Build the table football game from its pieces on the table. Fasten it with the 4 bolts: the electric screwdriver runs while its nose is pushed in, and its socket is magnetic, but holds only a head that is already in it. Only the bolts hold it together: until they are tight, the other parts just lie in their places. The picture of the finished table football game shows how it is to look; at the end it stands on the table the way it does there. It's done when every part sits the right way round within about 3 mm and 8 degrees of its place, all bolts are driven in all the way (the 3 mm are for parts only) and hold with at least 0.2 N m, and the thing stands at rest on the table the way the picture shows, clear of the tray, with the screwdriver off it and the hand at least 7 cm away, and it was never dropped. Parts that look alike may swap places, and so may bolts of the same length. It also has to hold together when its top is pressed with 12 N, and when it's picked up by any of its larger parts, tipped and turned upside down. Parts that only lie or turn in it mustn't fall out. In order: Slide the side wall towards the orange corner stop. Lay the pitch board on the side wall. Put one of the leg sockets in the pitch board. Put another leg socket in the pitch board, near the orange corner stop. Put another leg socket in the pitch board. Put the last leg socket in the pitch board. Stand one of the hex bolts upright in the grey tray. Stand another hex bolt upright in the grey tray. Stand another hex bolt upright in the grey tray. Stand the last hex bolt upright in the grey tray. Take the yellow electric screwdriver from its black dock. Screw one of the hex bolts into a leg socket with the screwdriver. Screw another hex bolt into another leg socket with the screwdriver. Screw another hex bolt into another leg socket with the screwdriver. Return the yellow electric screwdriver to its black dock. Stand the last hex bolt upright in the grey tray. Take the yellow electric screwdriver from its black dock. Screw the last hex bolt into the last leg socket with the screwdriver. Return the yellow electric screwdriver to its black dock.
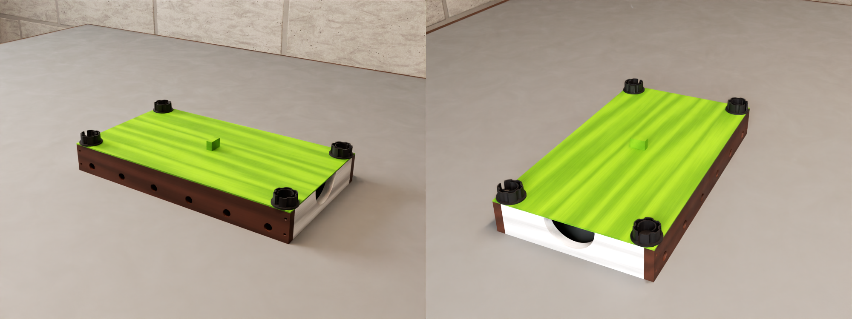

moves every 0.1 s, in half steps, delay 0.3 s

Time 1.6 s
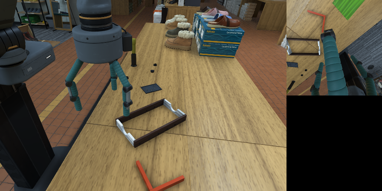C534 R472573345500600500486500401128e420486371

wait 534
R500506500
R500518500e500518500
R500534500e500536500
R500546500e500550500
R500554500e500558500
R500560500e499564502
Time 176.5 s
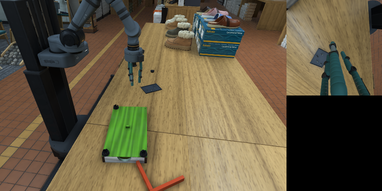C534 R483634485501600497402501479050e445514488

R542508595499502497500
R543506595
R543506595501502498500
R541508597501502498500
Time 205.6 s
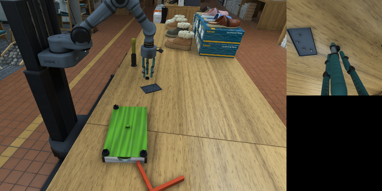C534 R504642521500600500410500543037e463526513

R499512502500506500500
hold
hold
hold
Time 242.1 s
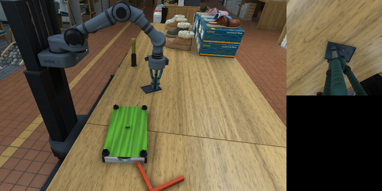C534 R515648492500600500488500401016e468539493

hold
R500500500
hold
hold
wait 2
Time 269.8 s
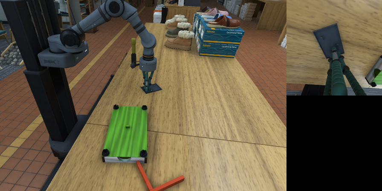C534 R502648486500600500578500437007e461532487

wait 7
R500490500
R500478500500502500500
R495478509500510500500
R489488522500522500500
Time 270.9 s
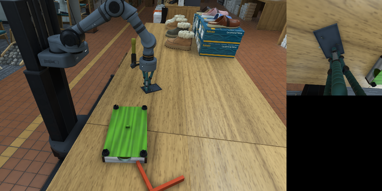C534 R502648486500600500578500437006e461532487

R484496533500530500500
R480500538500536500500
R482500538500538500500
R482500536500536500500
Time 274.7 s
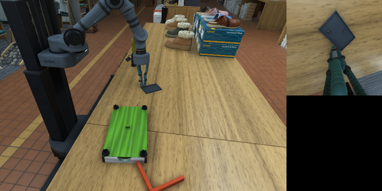C534 R495648499507599484543483412016e457526504

R504500493
R504500495
R502500494
R502500494
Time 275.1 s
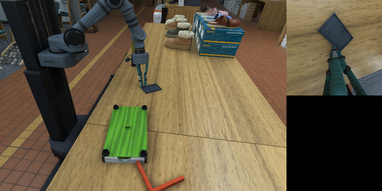C534 R495648498510597478543476413016e457527506

R502500494502500501500
R503500497504500501500
R503500499506500502500
R503498499506500502500
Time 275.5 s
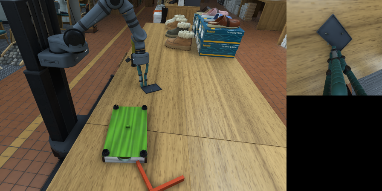C534 R496648497510597478543476413016e457527505

R501498496507500504500
R502500494511500505500
R502500494513500506500
R504500493513500506500
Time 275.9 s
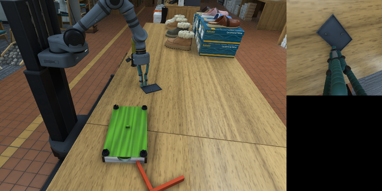C534 R496647497509598482543480412017e457526503

R504500493512500508500
R504500493513500506500
R504500493511500505500
R504500493508500502500
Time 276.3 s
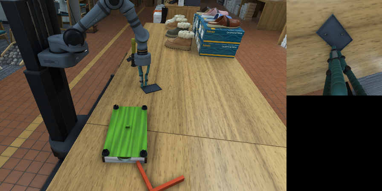C534 R496647496504599491544490411017e458526499

R504500493506500502500
R504500495
R502502494
R501502496
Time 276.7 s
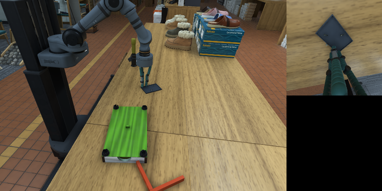C534 R497646495500600499544499410017e459527494

R501502496
hold
hold
hold
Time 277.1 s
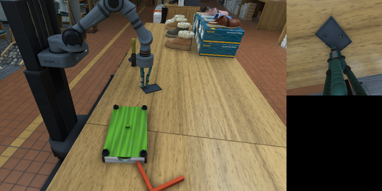C534 R497646494500600500544501410016e459528493

hold
hold
hold
hold
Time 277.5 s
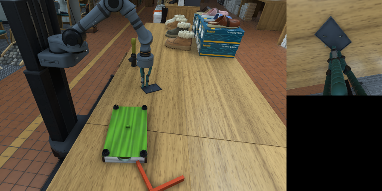C534 R498646494500600500544500410016e459528493

hold
hold
hold
hold
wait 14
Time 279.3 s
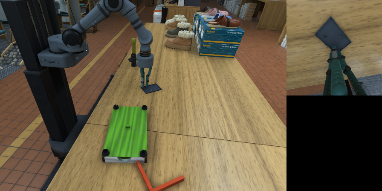C534 R498646494500600500544500410016e459528493

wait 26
R500498500
R500492500
R502488501
R501488503500500500525
R504490501500504500500
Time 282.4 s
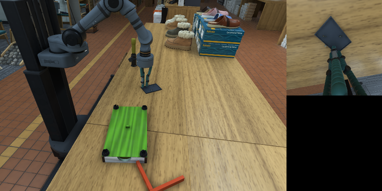C534 R498646494500600500544500410016e459528493

R506490502500512500500
R515494505500526500500
R525500508500542500500
R533502508500556500500
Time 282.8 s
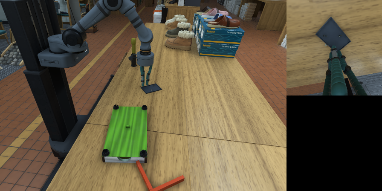C534 R498643494500600500543500410023e458526493

R535500509500562500500
R537500509500564500500
R536500511498564499500
R534500511498560499500
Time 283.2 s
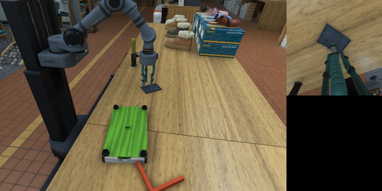C534 R503643495500600501515501401042e461528494

R532500510499554497500
R524506505499538497500
R511510504500522500500
R506508502500510500500
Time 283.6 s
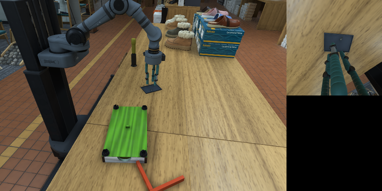C534 R511643498499600500469500405041e465532497

hold
hold
hold
hold
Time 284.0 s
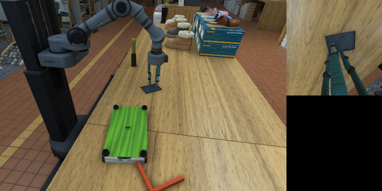C534 R514644499499600500450500413041e468534498

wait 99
R500500500500500500472
R500502500
hold
R500502500
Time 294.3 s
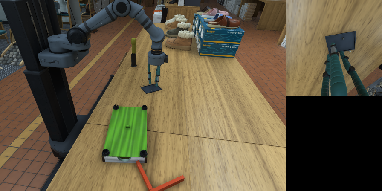C534 R514644499500600500450500413042e468534498

R500502500
R500504500
R500504500
hold
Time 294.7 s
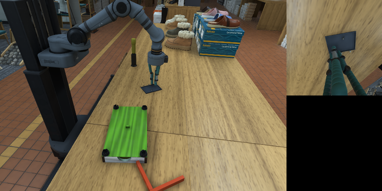C534 R514645499500600500450500413013e468534498

R499502502
hold
R500502500
R500502500
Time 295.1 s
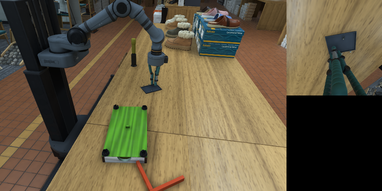C534 R514645499500600500450500413014e468535498

R501504498
R501508498
R501510498
R500510500
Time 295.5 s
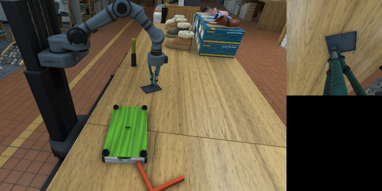C534 R514646499500600500450500413013e468535498

R500508500
R500506500
R500506500
hold
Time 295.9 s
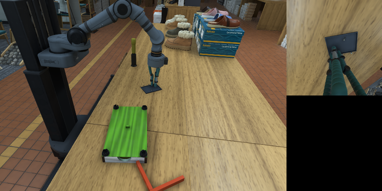C534 R514648498500600500450500413013e469536498

hold
R500500500500502500493
hold
hold
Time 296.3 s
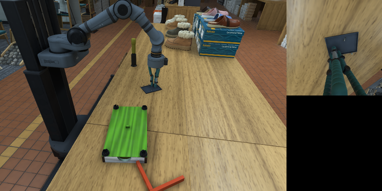C534 R514649498500600500450500413014e469537498

hold
hold
hold
hold
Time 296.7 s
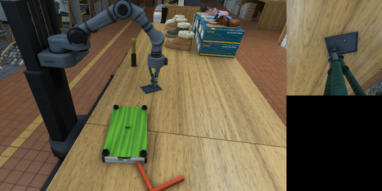C534 R514649498500600500449500414006e469537498

R500500500500500500496
hold
hold
R500500500500500500508
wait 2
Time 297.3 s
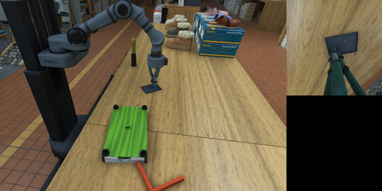C534 R514649498500600500449500414005e469537498

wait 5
R500496500
R500484500
R499476502500494500500
R499482504500484500500
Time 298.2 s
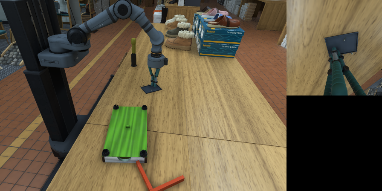C534 R514649498500600500449500414006e469537498

R498492508500474500500
R498498512500466500500
R498500514500464500500
R498500514500464500500
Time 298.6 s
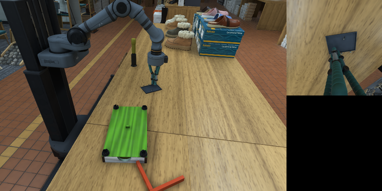C534 R514645499500600500454500411006e468534498

R498500514500462500500
R496500511501462503500
R495502511501464503500
R496502513500464500500
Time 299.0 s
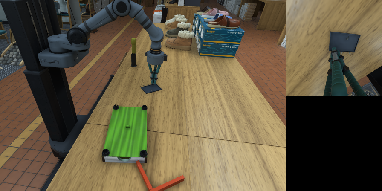C534 R513645502500600500479500402006e467534500

R496500513500462500500
R496498513500462500500
R496500511500464500500
R496500511500464500500
